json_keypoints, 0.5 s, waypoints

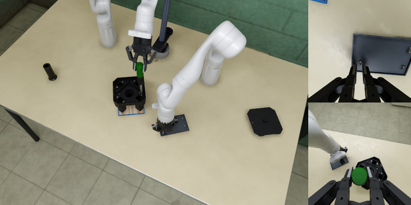R 387 69 1096, 52 12 -85, 21 -98 -1, 31. L 479 239 794, 0 0 -100, -69 73 0, 13. Camera 1017 433 1987, -47 -22 -85, -43 90 1
{"right": {"points": [324.7, 55.4, 1197.3, 381.7, 94.0, 1095.8, 392.1, 44.5, 1095.4]}, "left": {"points": [478.7, 239.4, 914.4, 467.5, 251.4, 794.3, 490.3, 227.3, 794.4]}}

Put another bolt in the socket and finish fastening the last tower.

{"right": {"points": [324.9, 55.2, 1194.5, 384.8, 79.1, 1092.8, 389.0, 59.5, 1092.6]}, "left": {"points": [478.4, 239.5, 914.4, 469.2, 249.6, 794.4, 488.4, 229.4, 794.5]}}
